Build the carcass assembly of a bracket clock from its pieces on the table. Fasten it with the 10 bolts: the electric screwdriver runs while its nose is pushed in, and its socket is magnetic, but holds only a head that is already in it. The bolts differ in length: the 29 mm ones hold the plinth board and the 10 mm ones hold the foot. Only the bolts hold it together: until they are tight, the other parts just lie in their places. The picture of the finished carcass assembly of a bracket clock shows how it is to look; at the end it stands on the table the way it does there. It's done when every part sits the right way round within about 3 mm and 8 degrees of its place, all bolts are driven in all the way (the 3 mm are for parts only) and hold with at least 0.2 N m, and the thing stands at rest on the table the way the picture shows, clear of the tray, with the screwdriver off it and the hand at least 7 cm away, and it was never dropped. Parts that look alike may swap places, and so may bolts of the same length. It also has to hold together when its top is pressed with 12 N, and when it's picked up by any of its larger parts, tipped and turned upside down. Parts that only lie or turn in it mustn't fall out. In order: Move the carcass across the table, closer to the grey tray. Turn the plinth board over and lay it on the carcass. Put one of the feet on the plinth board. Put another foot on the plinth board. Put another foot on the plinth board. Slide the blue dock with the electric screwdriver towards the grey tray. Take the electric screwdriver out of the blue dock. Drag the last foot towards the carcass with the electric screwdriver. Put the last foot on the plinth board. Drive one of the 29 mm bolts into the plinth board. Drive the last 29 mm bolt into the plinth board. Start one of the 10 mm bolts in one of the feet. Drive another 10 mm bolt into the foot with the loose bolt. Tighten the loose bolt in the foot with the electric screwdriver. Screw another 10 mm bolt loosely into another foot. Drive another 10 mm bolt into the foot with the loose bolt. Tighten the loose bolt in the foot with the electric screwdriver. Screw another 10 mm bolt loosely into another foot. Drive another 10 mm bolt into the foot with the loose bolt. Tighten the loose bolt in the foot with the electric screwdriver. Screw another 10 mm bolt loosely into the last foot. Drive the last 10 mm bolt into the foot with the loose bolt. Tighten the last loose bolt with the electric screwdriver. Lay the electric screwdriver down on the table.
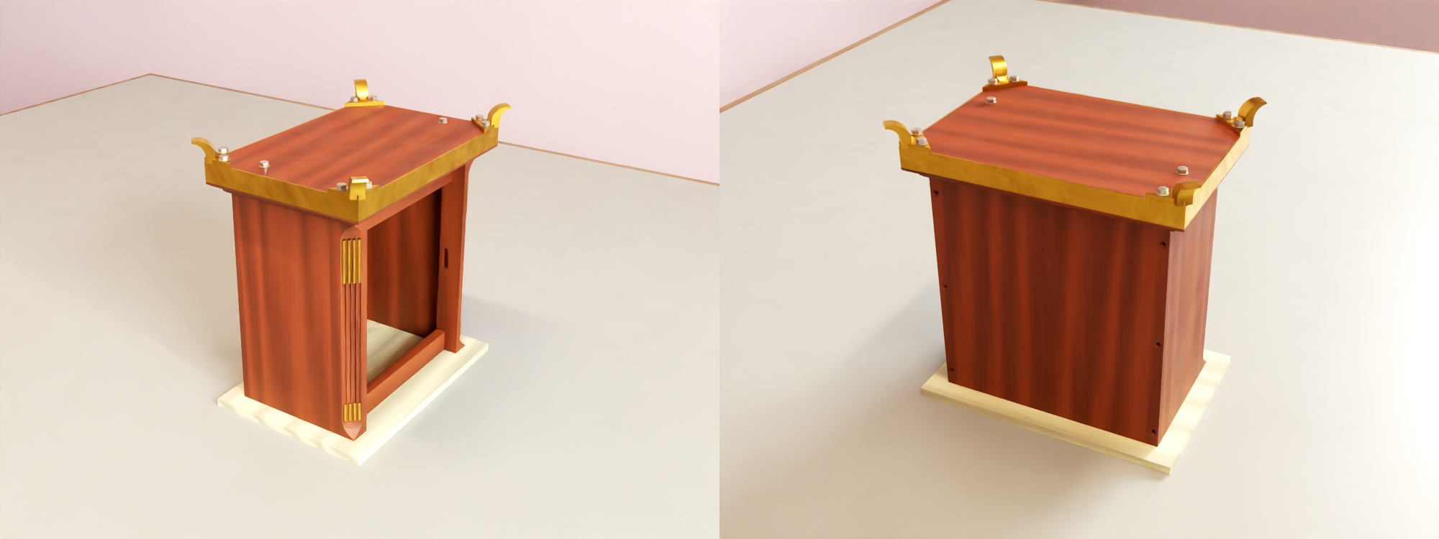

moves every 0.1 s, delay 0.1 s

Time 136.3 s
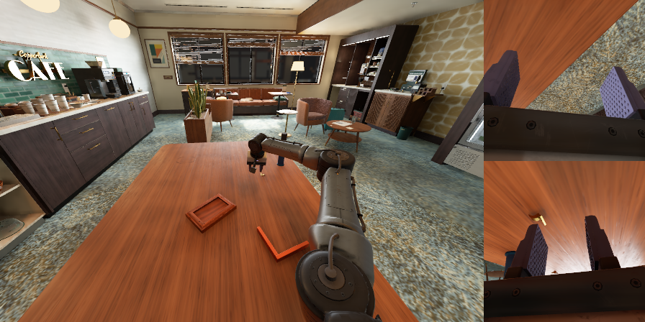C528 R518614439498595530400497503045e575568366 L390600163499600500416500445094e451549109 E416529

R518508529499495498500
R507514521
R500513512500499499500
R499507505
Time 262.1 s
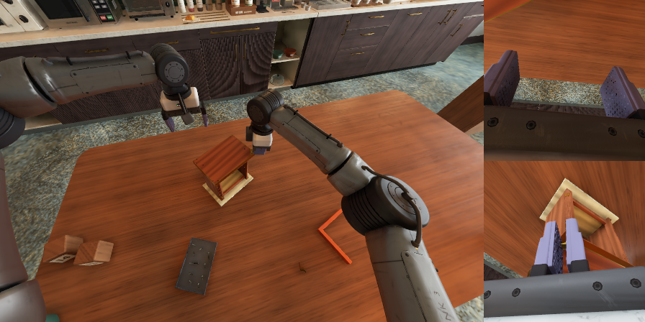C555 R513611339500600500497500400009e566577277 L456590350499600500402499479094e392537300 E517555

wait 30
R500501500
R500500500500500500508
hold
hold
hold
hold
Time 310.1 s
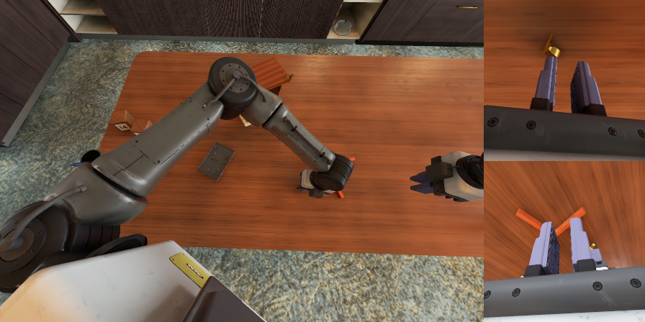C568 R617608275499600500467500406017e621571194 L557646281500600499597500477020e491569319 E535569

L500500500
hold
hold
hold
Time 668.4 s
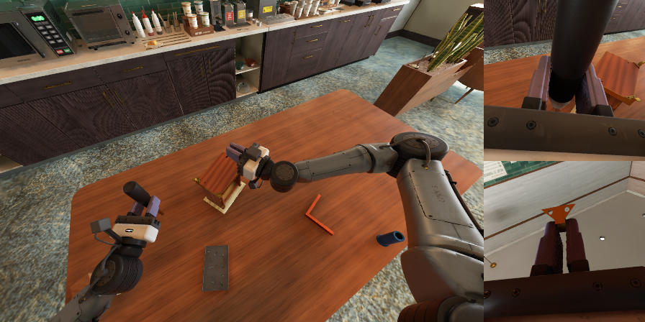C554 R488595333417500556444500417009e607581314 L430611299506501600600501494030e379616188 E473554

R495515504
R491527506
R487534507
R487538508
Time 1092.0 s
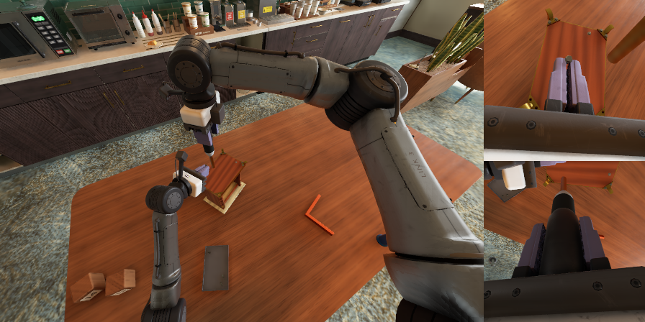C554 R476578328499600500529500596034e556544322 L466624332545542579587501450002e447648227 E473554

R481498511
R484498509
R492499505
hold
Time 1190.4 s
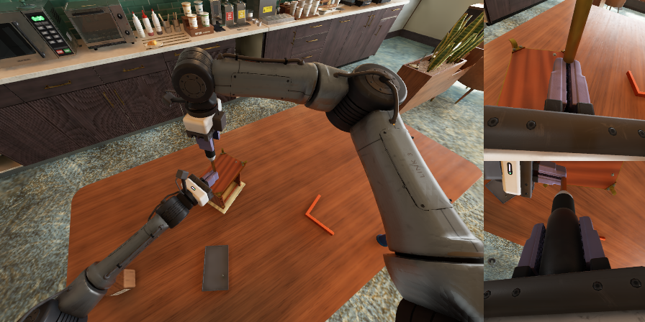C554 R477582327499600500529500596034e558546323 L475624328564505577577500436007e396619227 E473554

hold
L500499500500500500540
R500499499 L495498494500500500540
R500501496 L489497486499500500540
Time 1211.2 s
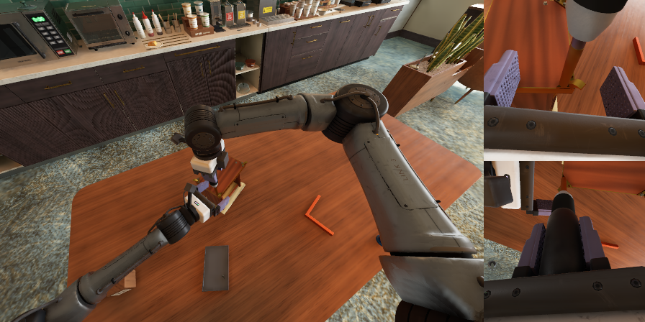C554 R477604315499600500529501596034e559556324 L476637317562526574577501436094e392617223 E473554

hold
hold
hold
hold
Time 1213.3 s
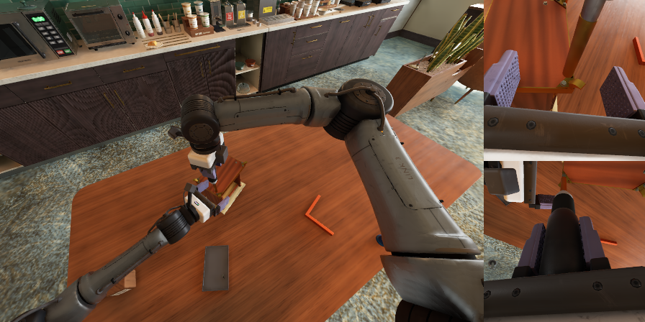C554 R477598315499600500529500596034e559553324 L476637317562526574577501436094e392617223 E473554

hold
hold
hold
hold
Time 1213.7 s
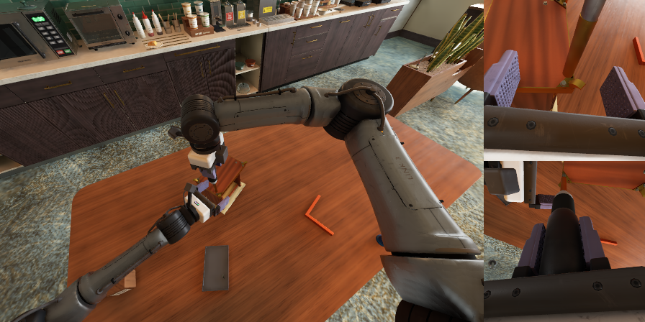C554 R477598315499600500529500596034e559553324 L476637317562526574577501436094e392617223 E473554

hold
hold
hold
hold
hold
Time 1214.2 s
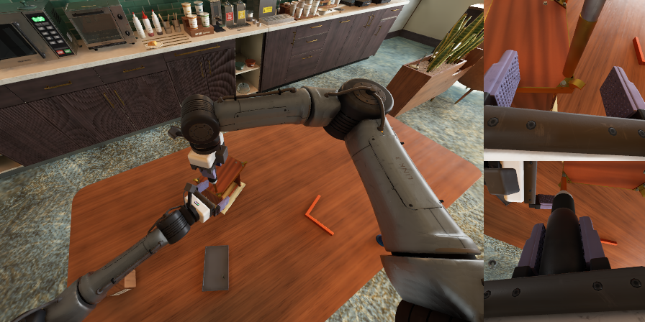C554 R477598315499600500529500596034e559553324 L476637317562526574577501436094e392617223 E473554

hold
hold
hold
hold
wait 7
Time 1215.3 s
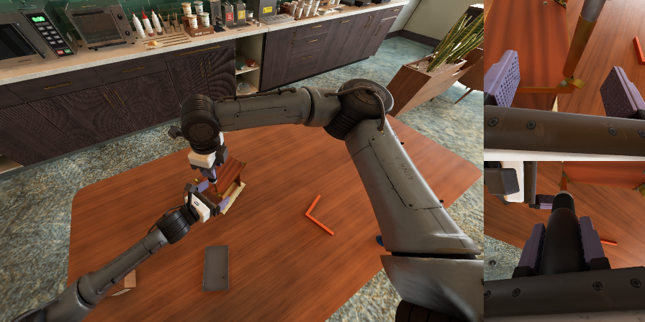C554 R477598315499600500529500596034e559553324 L476637317562526574577501436094e392617223 E473554

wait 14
R501497501 L499499500
R505487504 L498490497
R511474508 L494480494498500500460
R515464512 L487486488490500499460
R516461513e515481495 L480501480481500499460e475459498
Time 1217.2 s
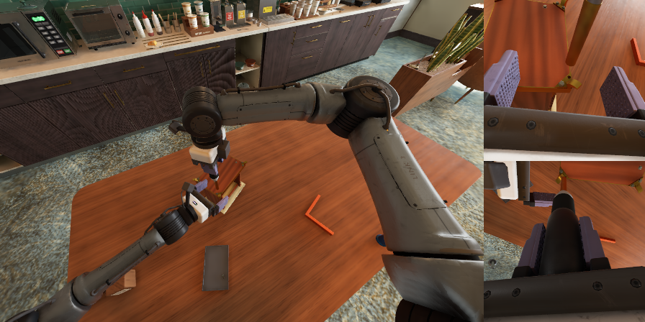C554 R479593316499600500529500596034e561551324 L475633316562527574577500436094e390613223 E473554

R513467511 L475518470471499499460
R509476508 L475530462464498500460
R505487504 L479534458461496501460e487450504
R502495502 L485535457460493503460
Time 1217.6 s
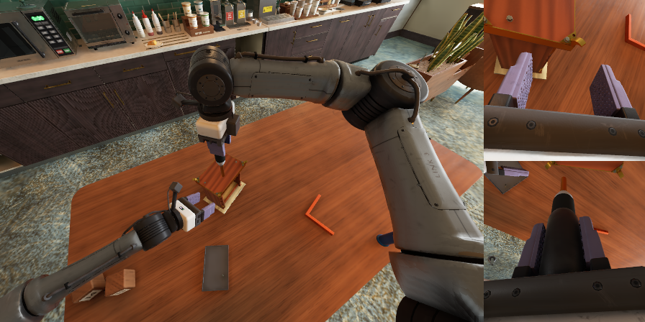C554 R485579321499600500529500596034e566544322 L465638304561552560578475442063e380593222 E473554

L494535455460491505460
L501535454461490508464
L508534453463489510500
L513532453465488512500e516503525
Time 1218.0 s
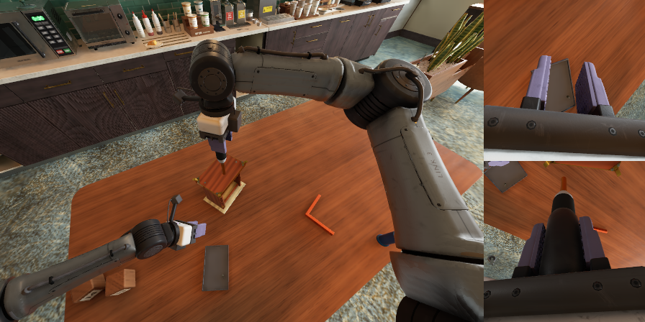C554 R486578321499600500529500596034e567544322 L461653285551582528586456474027e379584225 E473554

L518531454467487513500
L522528455470487515500
L527526456472488516500
L529525459475488516500
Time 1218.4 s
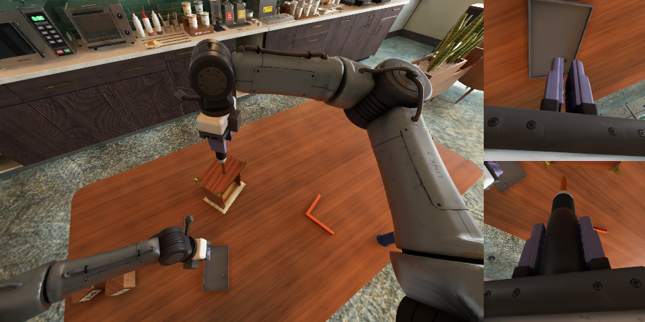C554 R486578321499600500529500596034e567544322 L468665265532595494595469510008e387587236 E473554

L528523464480490515500e537520529
L525521469484492513500
L516520481490495508500
L507520492495498503500
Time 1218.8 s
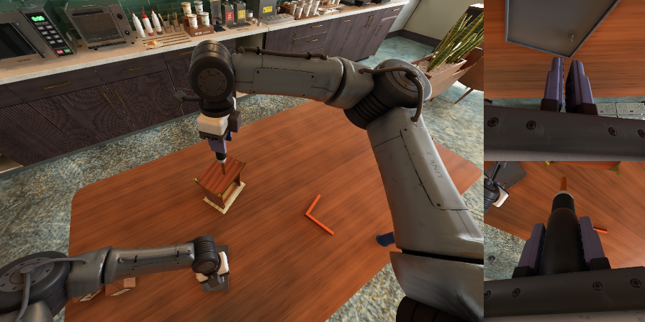C554 R486578321499600500529500596034e567544322 L480675250514594468595496530008e401596247 E473554

L501513498
L500505500500500500500
hold
hold
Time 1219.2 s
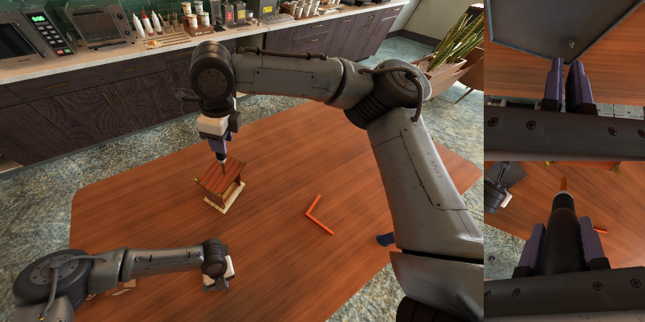C554 R486578321499600500529500596034e567544322 L481681247512592464595500532008e405601248 E473554

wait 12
L500501501
L500507501
L500512501500499500500
L500512501
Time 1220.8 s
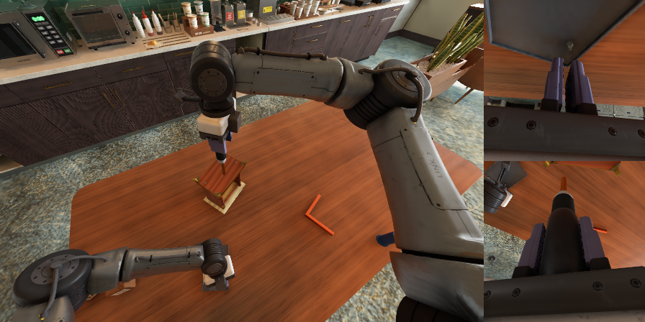C554 R486578321499600500529500596034e567544322 L481682248512593464595500532008e405602248 E473554

L500508500
R500499500 L500504501
hold
hold
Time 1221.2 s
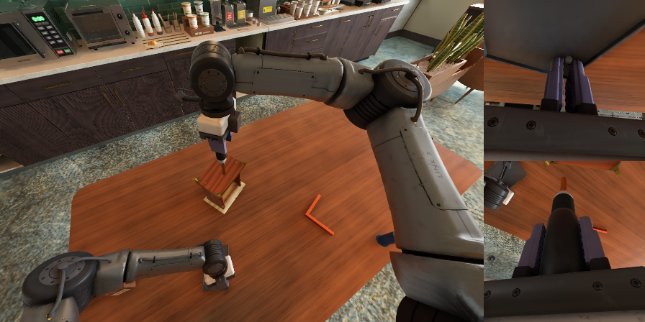C554 R486578321499600500529500596034e567544322 L481686248513593464594500533007e406604248 E473554

L500500500
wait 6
L500500499
hold
hold
hold
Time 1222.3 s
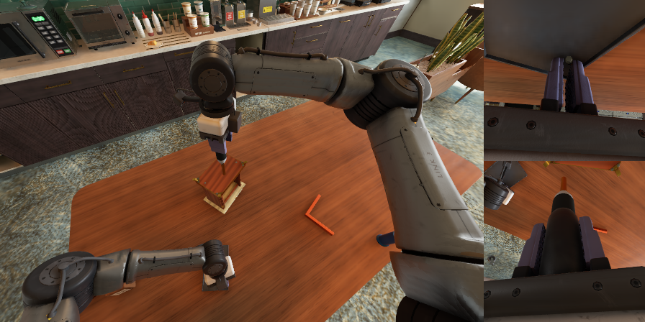C554 R486578321499600500529500596034e567544322 L482686248513593464594500533008e406604248 E473554

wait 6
L500500501500500500497
hold
hold
hold
L500500500500500500497
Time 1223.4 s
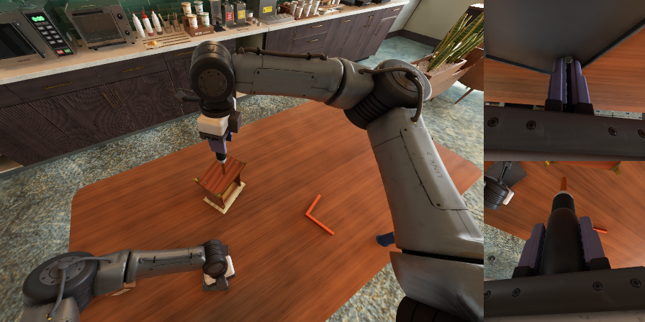C554 R486578321499600500529500596034e567544322 L482686248513593464594500533002e406604248 E473554

hold
hold
L500500500500500500504
hold
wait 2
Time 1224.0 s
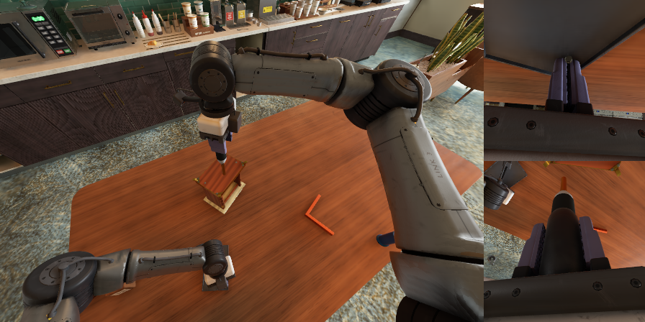C554 R486578321499600500529500596034e567544322 L482686248513593464594500533002e406604248 E473554

hold
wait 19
L500495500501500500509
L500485501
L500476506503502498500
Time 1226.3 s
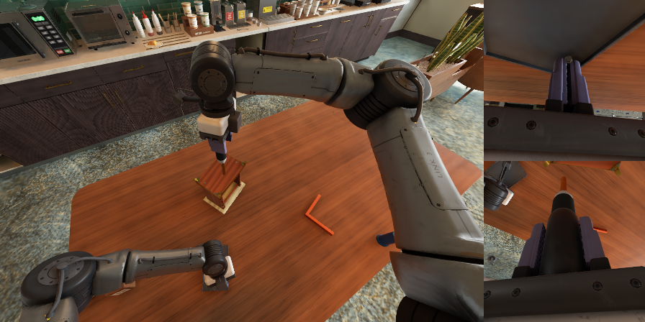C554 R486578321499600500529500596034e567544322 L482684248513593465594500533002e406604248 E473554

L499471515508506493500e488478501
L497468524514509489500
L496466532519511487509
L496464537523512486500
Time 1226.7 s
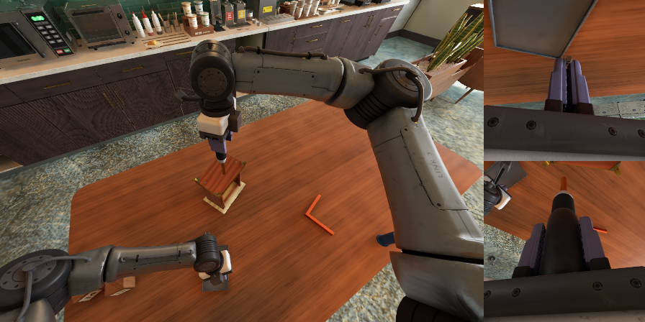C554 R486578321499600500529500596034e567544322 L481671255520595477596485522002e401595248 E473554

L496464539525513486500
L495464540526514487500
L495464541528514489500
L495465542530513491500
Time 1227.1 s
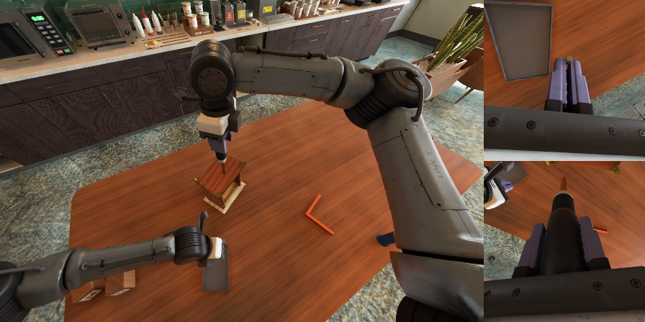C554 R486578321499600500529500596034e567544322 L479656272538592507593463493002e392585242 E473554

L495466542531512492500
L494466543533512493500
L493466545535511495500
L493468545536510497500
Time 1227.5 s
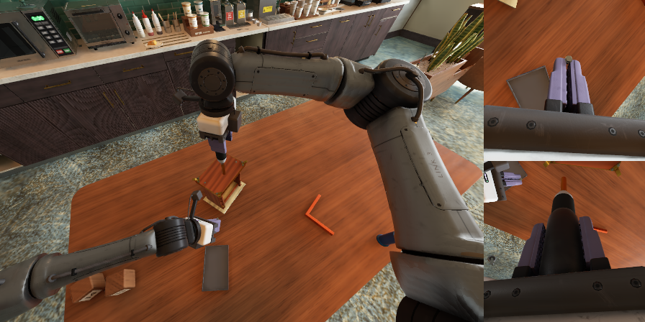C554 R486578321499600500529500596034e567544322 L477641290551577539584465459002e385581236 E473554

L492470546537508499500
L492472546534506501500
L491474547529504501500
L494479545521502501500
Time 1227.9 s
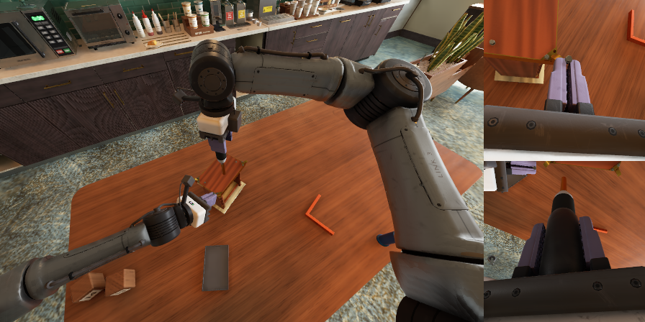C554 R486578321499600500529500596034e567544322 L474629310558550565578491438002e383586232 E473554

L498486539
L505492531
L510497524500500500500
L510500515
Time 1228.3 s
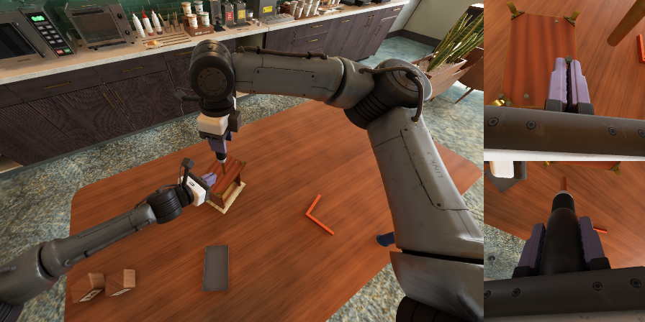C554 R486578321499600500529500596034e567544322 L474623325558541570577500436002e388585237 E473554

L506501506
hold
L500500500
hold
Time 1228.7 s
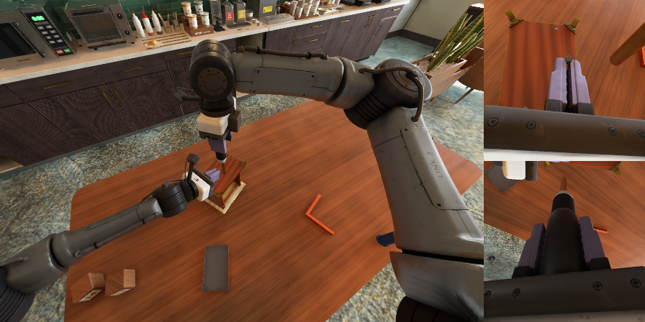C554 R486578321499600500529500596034e567544322 L476623327558541570577500436002e391585241 E473554

hold
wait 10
R497499503
R490498510
R485498515
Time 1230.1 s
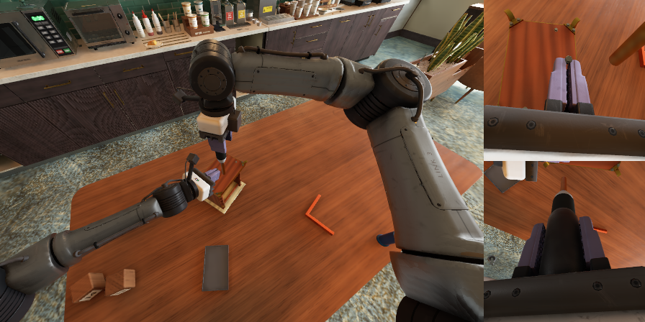C554 R485578321499600500529500596034e566544322 L476623327558541570577500436002e391585241 E473554

R484498516
R488499512
R494499506
hold
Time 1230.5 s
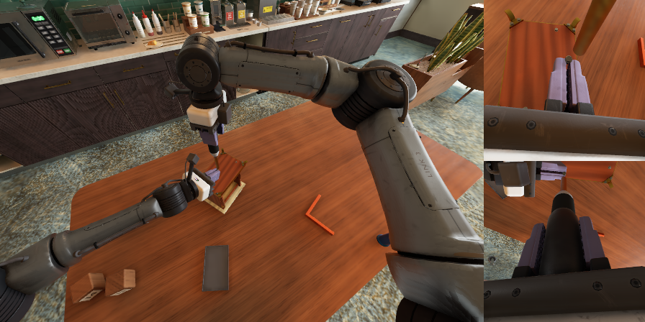C554 R480577327499600500529501596034e560544322 L476623327558541570577500436002e391585241 E473554

R500499500
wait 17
R500500500
R500504500
R500508500e501501501
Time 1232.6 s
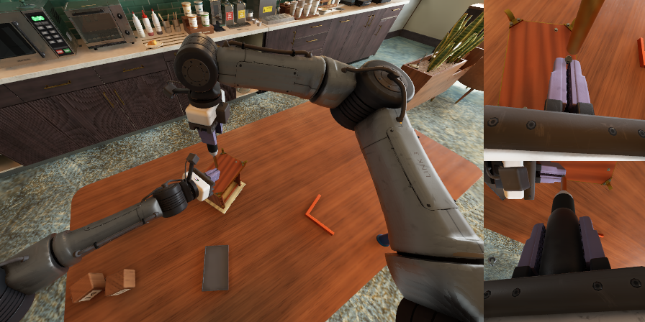C554 R479578328499600500529500596034e560544322 L476623327558541570577500436002e391585241 E473554

R500507500
R500504500
R500503501
R500502501
